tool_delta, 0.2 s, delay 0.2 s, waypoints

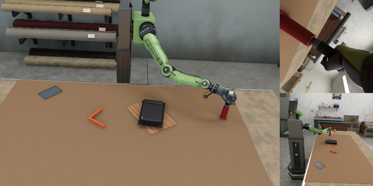R 642 1011 1272, 28 5 -96, 96 4 29, 0, tips 35 64 103, 20 38 68, 6 37 67, -9 34 61. Base. Camera 1953, 3 60 80, 100 -4 0

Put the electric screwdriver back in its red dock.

R509500499499500500500t499502499i501507491m499510492r500508494 B500500500
